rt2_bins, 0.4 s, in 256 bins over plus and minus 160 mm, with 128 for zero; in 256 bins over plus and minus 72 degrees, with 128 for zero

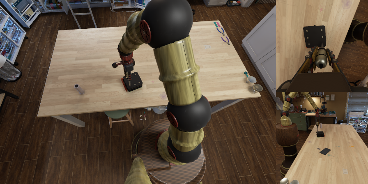R 523 210 213, -1 0 -100, -96 -29 1, 32. Base. Camera 35 188 990, 42 -4 -91, -9 -100 0

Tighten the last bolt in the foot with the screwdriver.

0 135 130 136 127 132 128 255 128 128 128
